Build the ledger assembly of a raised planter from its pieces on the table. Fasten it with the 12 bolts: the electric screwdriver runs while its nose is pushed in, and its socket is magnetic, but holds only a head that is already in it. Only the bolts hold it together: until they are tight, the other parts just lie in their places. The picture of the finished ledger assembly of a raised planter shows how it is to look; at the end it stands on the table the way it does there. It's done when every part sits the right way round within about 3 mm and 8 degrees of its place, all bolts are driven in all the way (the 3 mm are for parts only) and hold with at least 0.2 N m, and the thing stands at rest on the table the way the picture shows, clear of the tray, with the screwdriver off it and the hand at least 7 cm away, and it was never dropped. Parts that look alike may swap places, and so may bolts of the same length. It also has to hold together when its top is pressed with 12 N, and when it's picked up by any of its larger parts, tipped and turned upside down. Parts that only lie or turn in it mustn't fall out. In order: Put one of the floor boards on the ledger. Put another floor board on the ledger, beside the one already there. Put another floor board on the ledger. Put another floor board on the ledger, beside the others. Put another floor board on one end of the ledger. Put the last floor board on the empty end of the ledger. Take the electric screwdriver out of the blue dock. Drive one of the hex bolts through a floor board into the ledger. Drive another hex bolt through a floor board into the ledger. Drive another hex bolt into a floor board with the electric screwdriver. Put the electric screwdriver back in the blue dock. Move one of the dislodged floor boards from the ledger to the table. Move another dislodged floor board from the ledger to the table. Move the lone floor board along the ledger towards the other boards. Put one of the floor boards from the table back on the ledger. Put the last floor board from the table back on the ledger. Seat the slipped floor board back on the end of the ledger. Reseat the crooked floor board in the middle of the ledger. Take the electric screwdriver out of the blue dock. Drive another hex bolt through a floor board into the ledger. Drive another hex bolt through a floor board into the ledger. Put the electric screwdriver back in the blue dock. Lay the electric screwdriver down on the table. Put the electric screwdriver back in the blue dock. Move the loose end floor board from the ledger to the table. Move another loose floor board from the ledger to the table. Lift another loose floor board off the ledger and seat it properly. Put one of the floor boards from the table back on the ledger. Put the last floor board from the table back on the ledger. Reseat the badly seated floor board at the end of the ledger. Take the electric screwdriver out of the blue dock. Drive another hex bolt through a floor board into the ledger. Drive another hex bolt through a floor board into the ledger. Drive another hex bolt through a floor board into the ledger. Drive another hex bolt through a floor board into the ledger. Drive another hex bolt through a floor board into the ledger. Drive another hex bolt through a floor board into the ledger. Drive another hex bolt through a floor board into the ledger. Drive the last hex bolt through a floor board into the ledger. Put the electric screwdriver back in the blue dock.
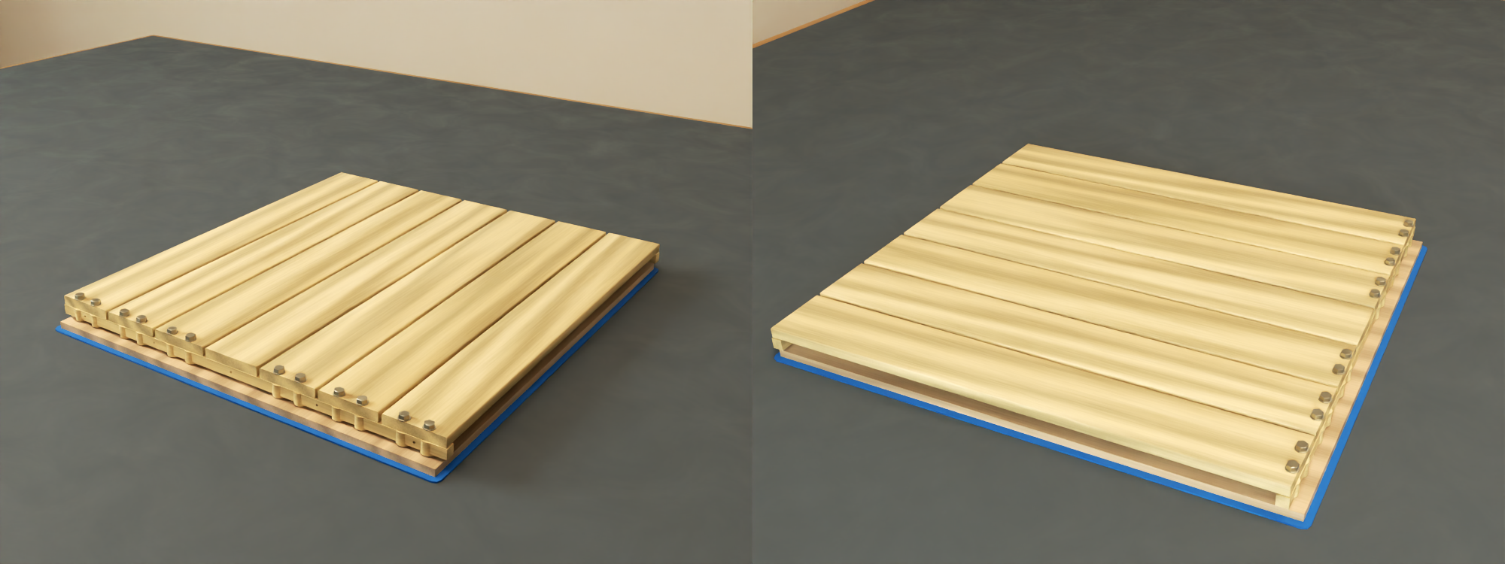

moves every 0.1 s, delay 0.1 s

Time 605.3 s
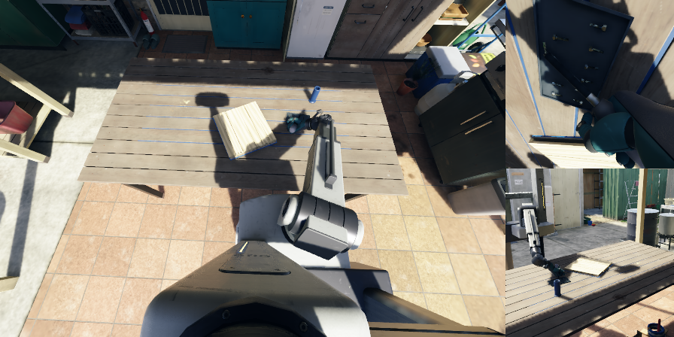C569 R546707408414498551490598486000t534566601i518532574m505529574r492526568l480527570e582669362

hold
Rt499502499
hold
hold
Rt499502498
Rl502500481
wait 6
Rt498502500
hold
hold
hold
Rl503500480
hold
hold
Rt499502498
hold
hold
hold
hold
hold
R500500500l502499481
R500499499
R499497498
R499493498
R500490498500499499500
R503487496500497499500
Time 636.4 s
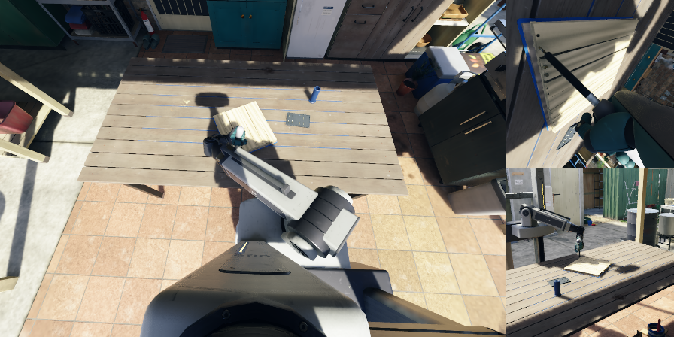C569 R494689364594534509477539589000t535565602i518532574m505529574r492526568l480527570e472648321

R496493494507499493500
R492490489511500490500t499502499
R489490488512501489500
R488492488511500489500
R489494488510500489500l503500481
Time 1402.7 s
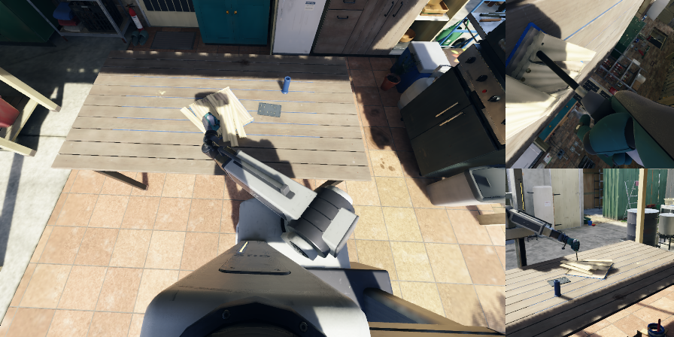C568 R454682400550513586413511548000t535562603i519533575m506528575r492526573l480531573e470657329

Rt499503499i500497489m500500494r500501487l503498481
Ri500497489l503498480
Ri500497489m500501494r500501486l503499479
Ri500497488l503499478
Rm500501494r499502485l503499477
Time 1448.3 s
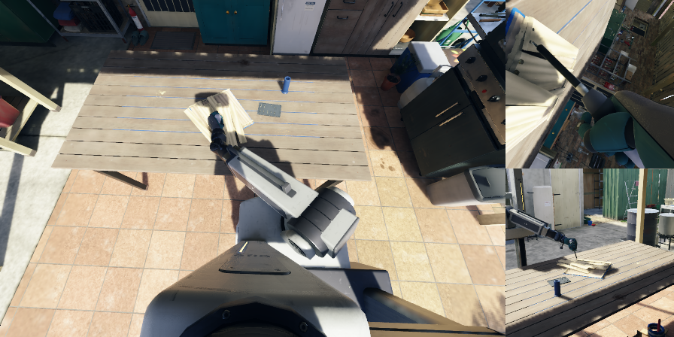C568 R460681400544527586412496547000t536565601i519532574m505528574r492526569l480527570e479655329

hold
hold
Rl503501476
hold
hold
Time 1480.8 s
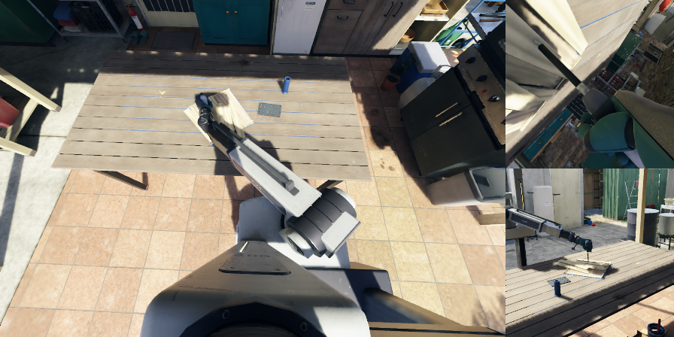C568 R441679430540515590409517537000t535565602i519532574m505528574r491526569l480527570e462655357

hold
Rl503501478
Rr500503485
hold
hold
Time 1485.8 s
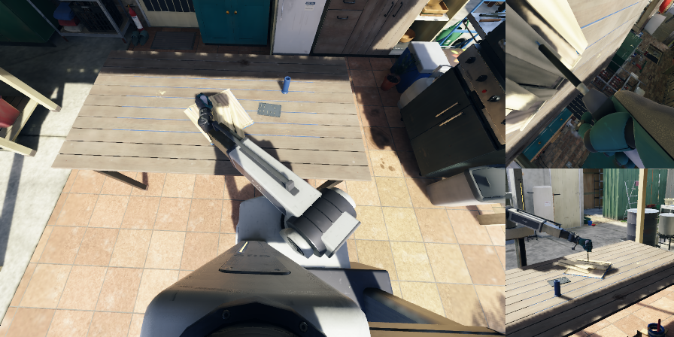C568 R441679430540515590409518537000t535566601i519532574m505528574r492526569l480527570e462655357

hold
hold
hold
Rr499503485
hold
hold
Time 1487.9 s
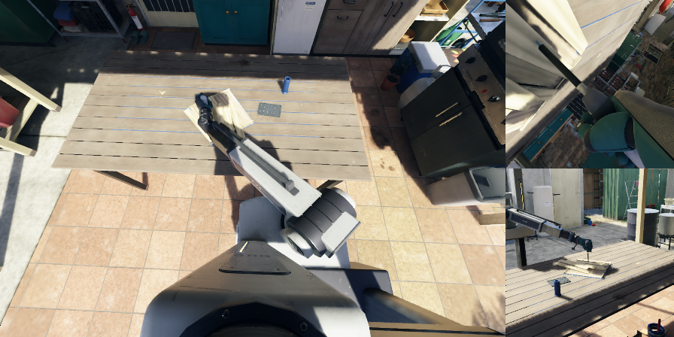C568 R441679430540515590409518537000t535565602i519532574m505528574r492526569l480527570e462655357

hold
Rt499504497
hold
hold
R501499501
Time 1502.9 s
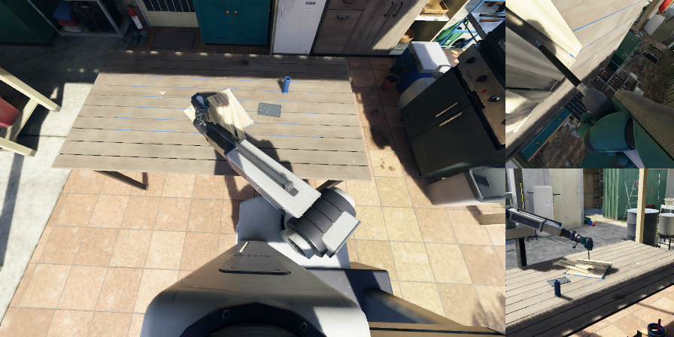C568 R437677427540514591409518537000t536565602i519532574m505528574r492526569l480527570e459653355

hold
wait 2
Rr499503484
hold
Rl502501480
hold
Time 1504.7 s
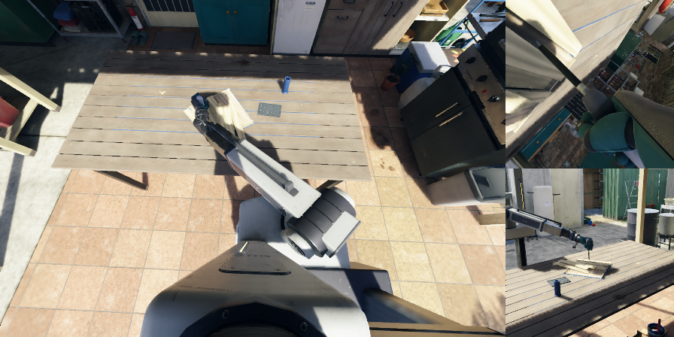C568 R437677427540514591409518537000t535566601i519532574m505528574r492526569l480527570e459653355

hold
hold
hold
hold
hold
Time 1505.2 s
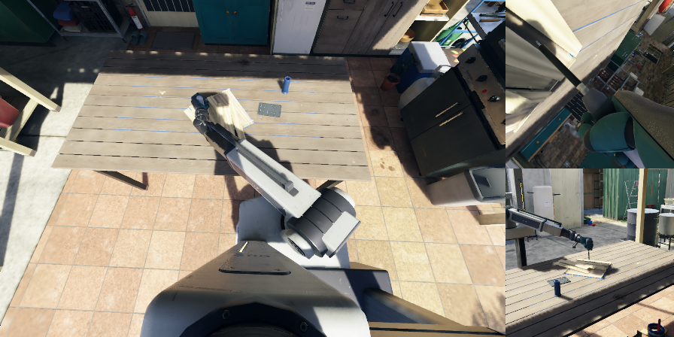C568 R437677427540514591409518537000t535565601i519532574m505528574r492526569l480527570e459653355

hold
hold
Rr499503485
hold
Rl502501480
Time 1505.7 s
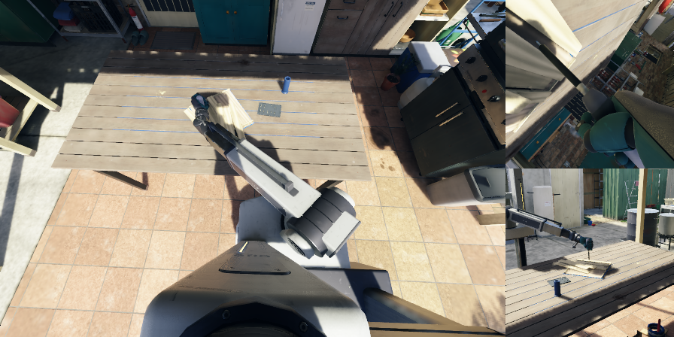C568 R437677427540514591409518537000t535565601i519532574m505528574r492526569l480527570e459653355

Rt499503499
hold
hold
Rr500503485
hold
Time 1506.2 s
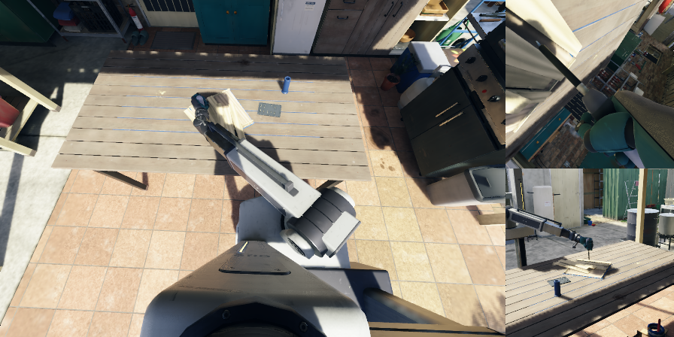C568 R437677427540514591409518537000t535565602i519532574m505528574r491526569l480527570e459653355

hold
hold
hold
hold
hold
Rl503501479
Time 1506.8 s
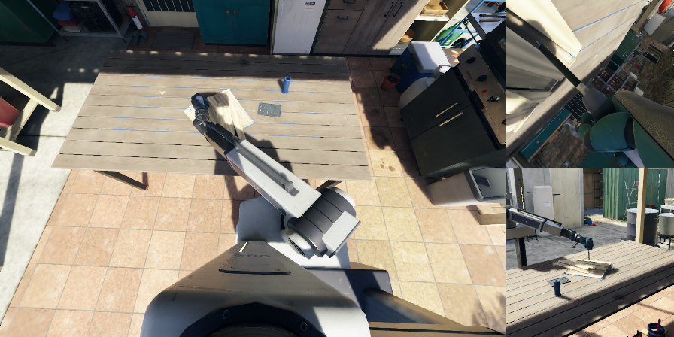C568 R437677427540514591409518537000t535565602i519532574m505528574r492526569l480527570e459653355

hold
hold
hold
hold
hold
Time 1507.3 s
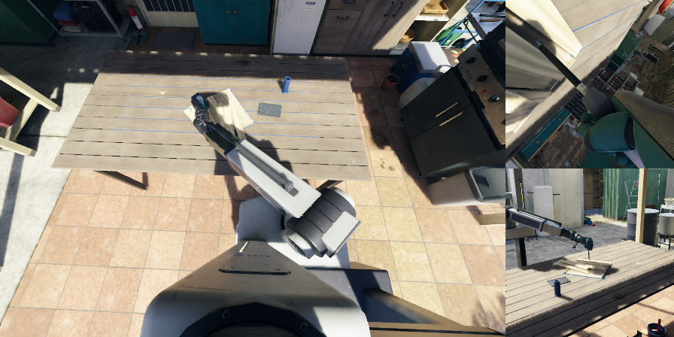C568 R437677427540514591409518537000t536565602i519532574m505528574r492526569l480527570e459653355

hold
Rt499504498l502501479
hold
hold
hold
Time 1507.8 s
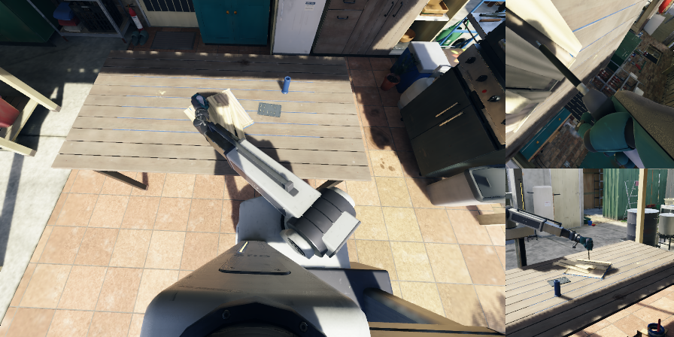C568 R437677427540514591409518537000t536565602i519532574m505528574r492526569l480527570e459653355

hold
hold
hold
Rt498503497
hold
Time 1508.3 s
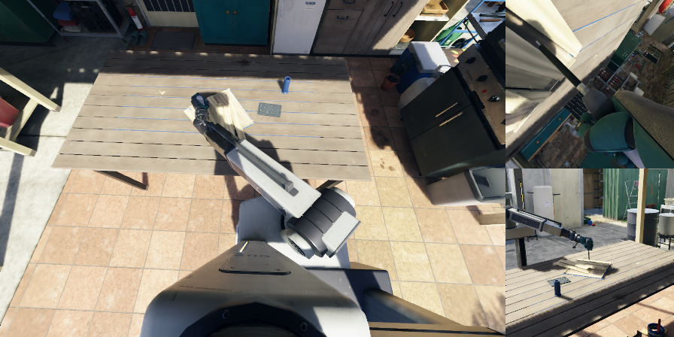C568 R437677427540514591409518537000t535566602i519532574m505528574r492526569l480527570e459653355

hold
hold
hold
hold
Rt499502499
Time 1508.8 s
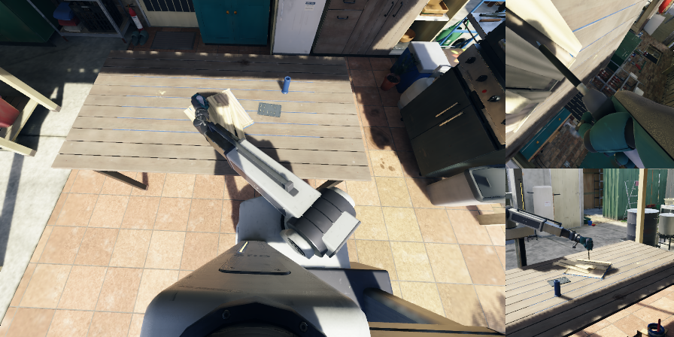C568 R437677427540514591409518537000t535566601i519532574m505528574r492526569l480527570e459653355

hold
Rt499502500
Rl503501479
hold
hold
hold
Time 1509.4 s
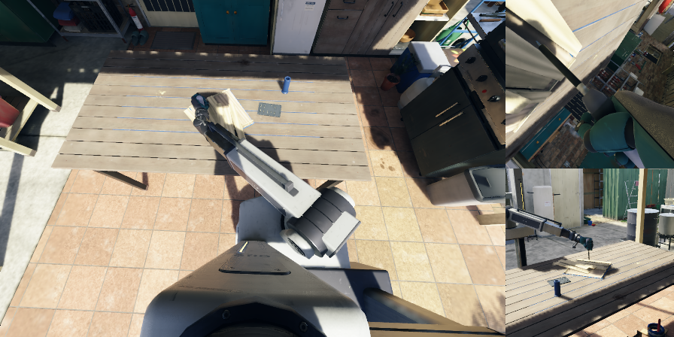C568 R437677427540514591409518537000t536565602i519532574m505528574r492526569l480527570e459653355

hold
Rt499503498
hold
hold
hold
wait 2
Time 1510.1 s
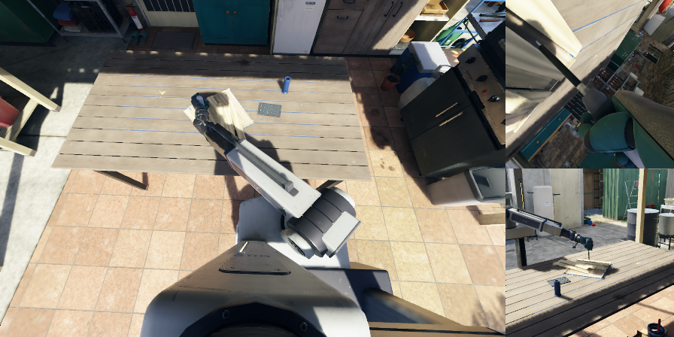C568 R437677427540514591409518537000t536565602i519532574m505528574r492526569l480527570e459653355

hold
hold
hold
Rl502501480
Rt499503498
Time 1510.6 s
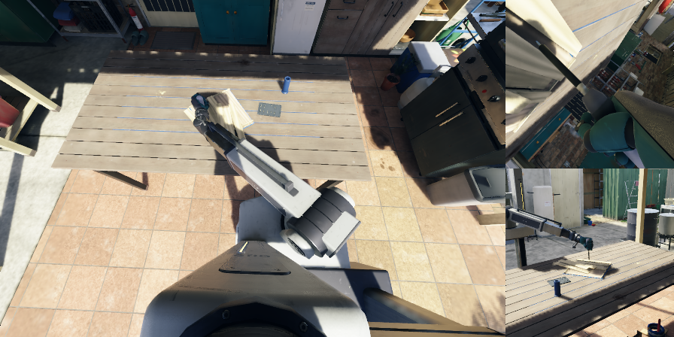C568 R437677427540514591409518537000t536565602i519532574m505528574r492526569l480527570e459653355

hold
hold
hold
Rt498503498
hold
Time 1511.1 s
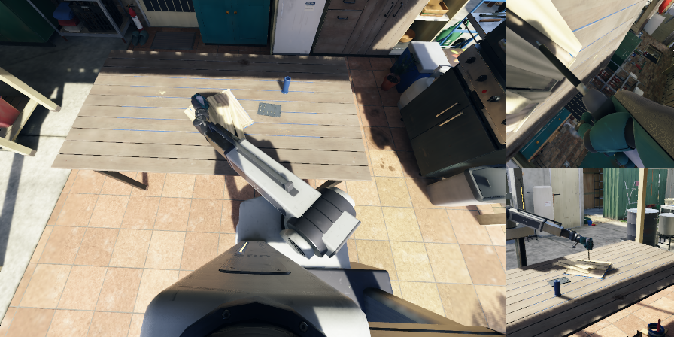C568 R437677427540514591409518537000t536565602i519532574m505528574r492526569l480527570e459653355

hold
Rt499503499
hold
hold
Rl503501479
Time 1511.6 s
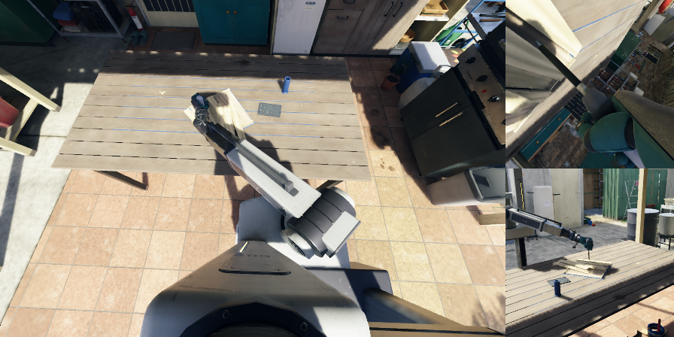C568 R437677427540514591409518537000t535565602i519532574m505528574r492526569l480527570e459653355

hold
hold
hold
hold
hold
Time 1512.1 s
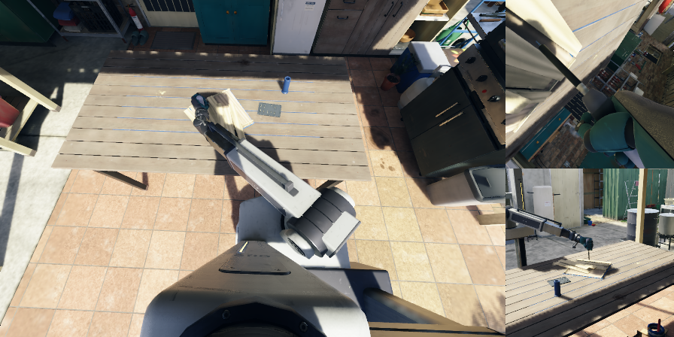C568 R437677427540514591409518537000t535565602i519532574m505528574r492526569l480527570e459653355

hold
hold
hold
R501494501l502501479
R501487500
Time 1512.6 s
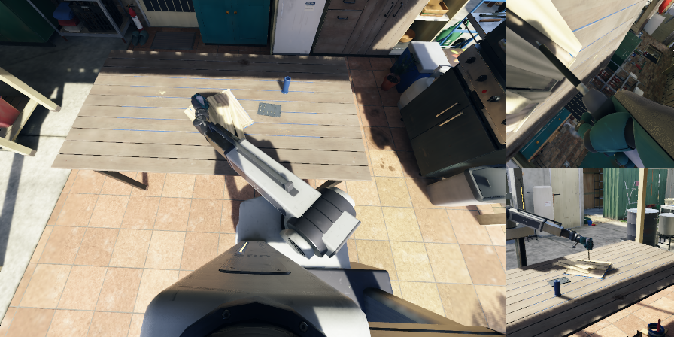C568 R437676427540514591409517537000t536565602i519532574m505528574r492526569l480527570e459652355

R501483500
R502483500
R507487502499503503500
R515494504497507506500
R522499505495511508500
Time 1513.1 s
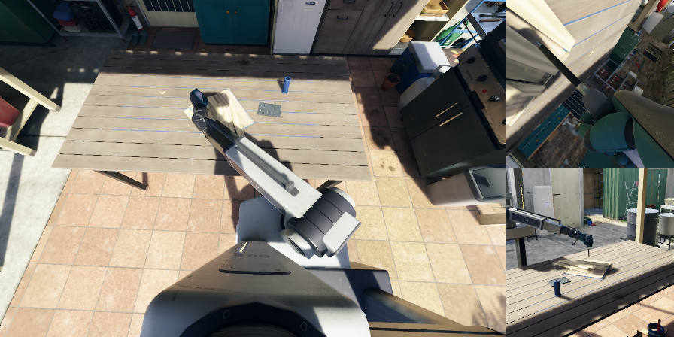C568 R439669427542516589410515540000t536565602i519532574m505528574r492526569l480527570e460646355

R526502505494514509500
R528504504494515510500
R529505502494516510500
R529505501494516509500
R529506501494515510500
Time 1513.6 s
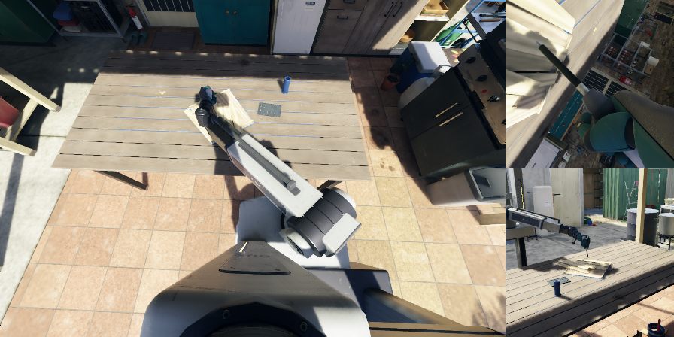C568 R454672428559533573421506561000t536565602i519532574m505528574r492526569l480527570e463643358

R529506500494515510500
R529506499494516509500t498504498
R529506498494516509500r499503486
R529506497494516509500
R528507497494516510500
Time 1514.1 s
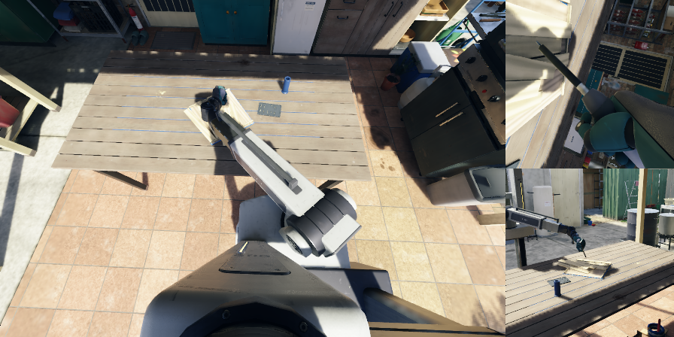C568 R472677427571553547444501583000t535565602i519532574m505528574r491526569l480527570e469641362

R527508497495516510500
R526508496495516509500
R525508494494515509500l503501479
R525509493494516509500r500503485
R525510492494516509500
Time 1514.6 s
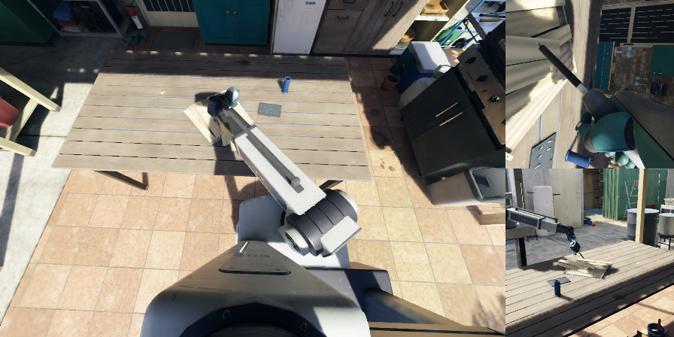C568 R484682423570567523467502594000t535565602i519532574m505528574r491526569l480527570e475639367

R523509493495516509500
R523508493495516509500t499503498
R522508492494516509500
R523509491494516509500
R522509491495516509500
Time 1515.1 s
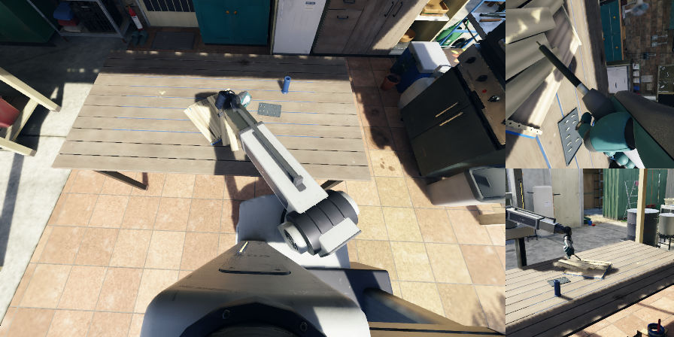C568 R496688418561579496496508600000t535566602i519532574m505528574r492526569l480527570e483638372

R520508491495516509500t499503498
R518506491494516509500
R517505492494515509500
R517506492495515510500
R516506492495516510500
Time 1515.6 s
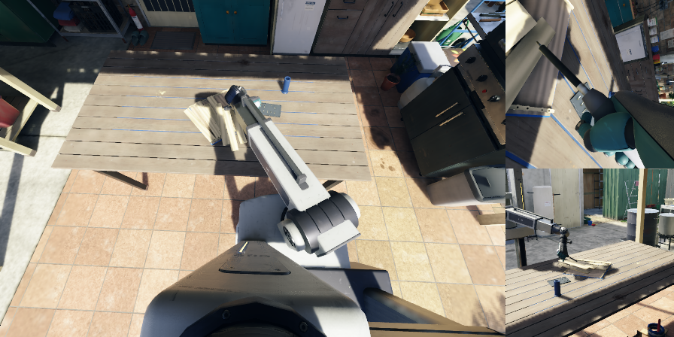C568 R506693412543586473522519596000t536566602i519532574m505528574r492526569l480527570e493637377

R515505492495516509500
R514505492495516509500
R514506492495516509500
R513506493495515510500l502501480
R512506493496515510500
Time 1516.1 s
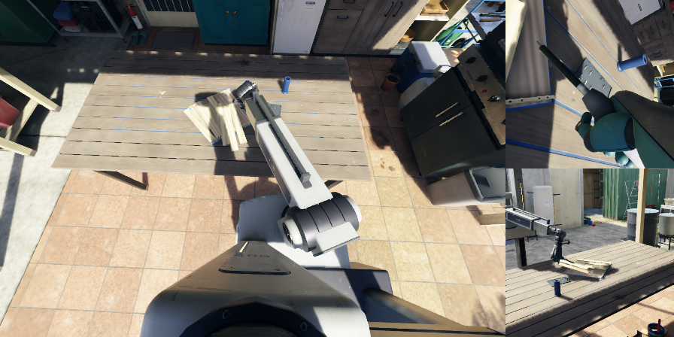C568 R512696406516588456545534583000t536566602i519532574m505528574r492526569l480527570e505637382

R512505493496516510500t499502499
R511505494496515509500
R509505495496515510500
R509505495496515510500
R509505495496515510500
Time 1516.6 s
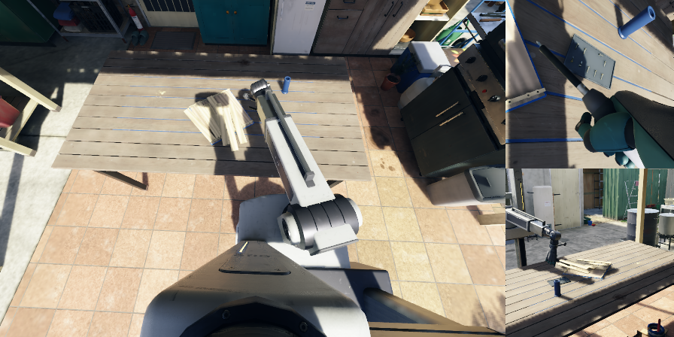C568 R516700402486584448559549564000t536565602i519532574m505528574r492526569l480527570e517638385

R508504495496516510500
R508503496496516510500
R508503497497515510500
R507503498497515510500t498502499
R506503499497515510500
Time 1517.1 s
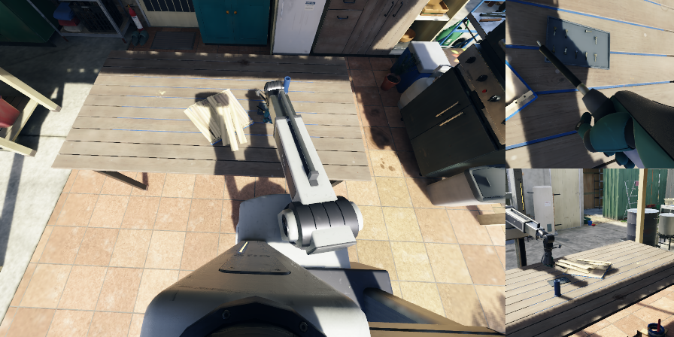C569 R519704395455575451564565542000t536565602i519532574m505528574r492526569l480527570e530642381

R505502500497515510500
R504501501497515510500l503501479
R504501501498515510500
R504501502498516510500r500503485
R504500503498516510500
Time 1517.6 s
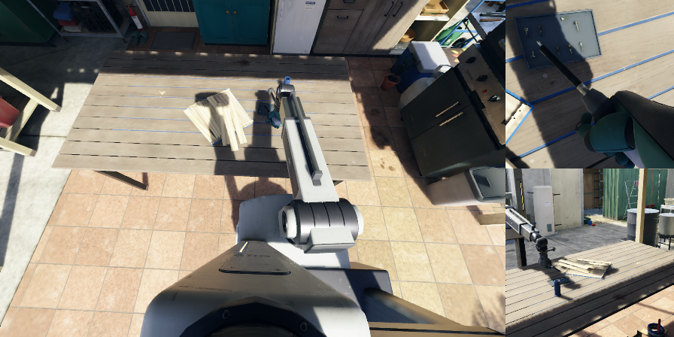C569 R520704395430562464559578520000t535565602i519532574m505528574r492526569l480527570e542645380

R504500504498515510500
R503500504498515510500
R502500506498515510500
R501501507498515511500
R501501508498515511500
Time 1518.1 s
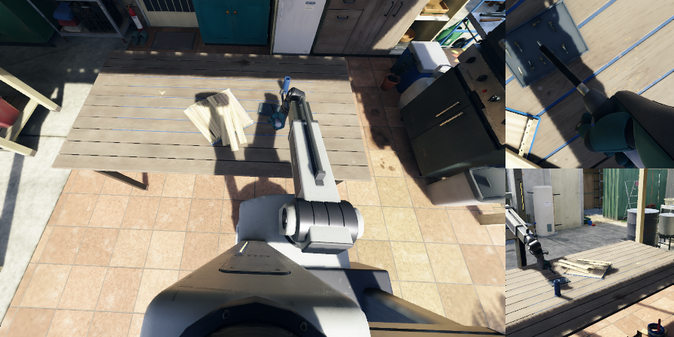C569 R520704399410543488543590499000t535565602i519532574m505528574r492526569l480527570e552650378

R501500508498515510500t499502498
R500499508497516510500l502501480
R499500508497515510500
R500503508498513509500t499502499
R501506507499510507500
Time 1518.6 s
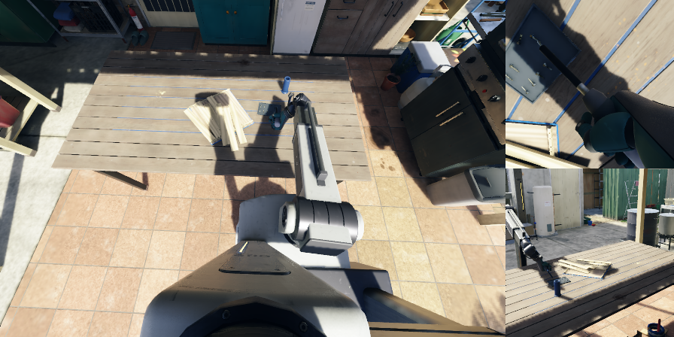C569 R519704404404525512523596485000t535565601i519532574m505528574r492526569l480527570e558656376

R500506504500506504500
R500502502500502501500
hold
hold
Rt499502500
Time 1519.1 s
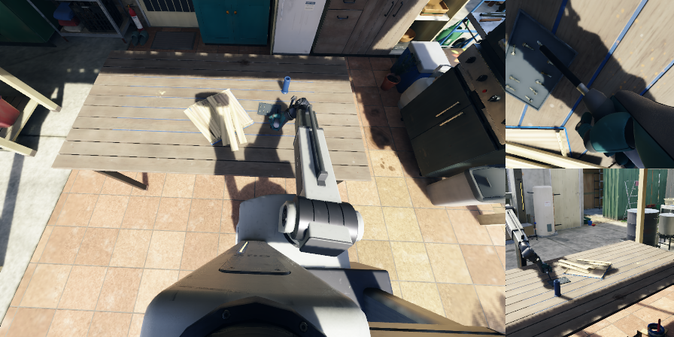C569 R519706406404521517518597484000t535565601i519532574m505528574r492526569l480527570e559659375

hold
hold
hold
hold
Rt499503498
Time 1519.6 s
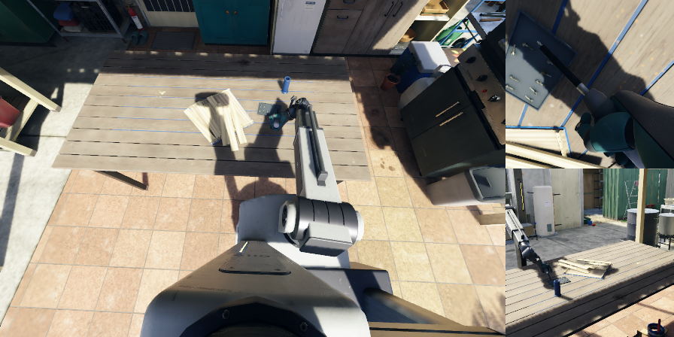C569 R519706406404521517518597484000t536565602i519532574m505528574r492526569l480527570e559659375

hold
Rl503501479
hold
hold
hold
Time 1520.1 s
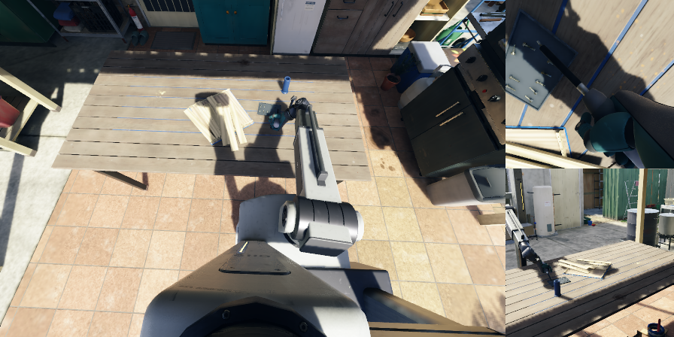C569 R519706406404521516518597484000t536565602i519532574m505528574r492526569l480527570e559659375

hold
hold
Rl502501479
hold
hold
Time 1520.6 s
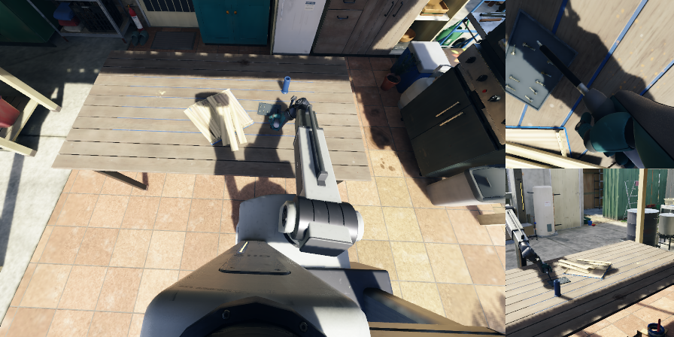C569 R519706406404521516518597484000t536565602i519532574m505528574r492526569l480527570e559659375

Rr499503485
hold
hold
hold
hold
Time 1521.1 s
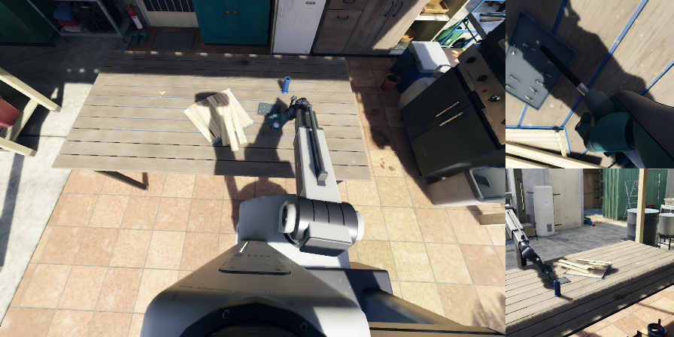C569 R519706406404521516518597484000t535566601i519532574m505528574r492526569l480527570e559659375

hold
hold
hold
Rr500503484
hold
hold
Rt498503498
hold
hold
hold
Rt499503498
hold
hold
hold
hold
hold
hold
Rt499502499
hold
hold
Rl503501479
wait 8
R501500500
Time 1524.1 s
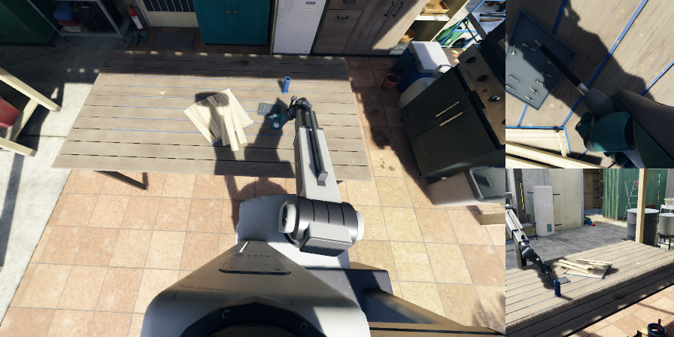C569 R519706405404521516518597484000t535566601i519532574m505528574r492526569l480527570e559659375

R501501501l502501480
R501502501
R501503500
R501503500
R501502501
R501502501
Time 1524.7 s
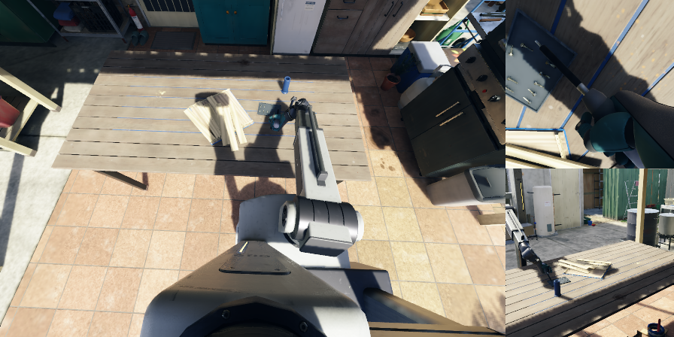C569 R520707406404521516518597484000t535566601i519532574m505528574r492526569l480527570e559660375

R500502501
R500502501
R501501500
R501501500r499503484
R501502500
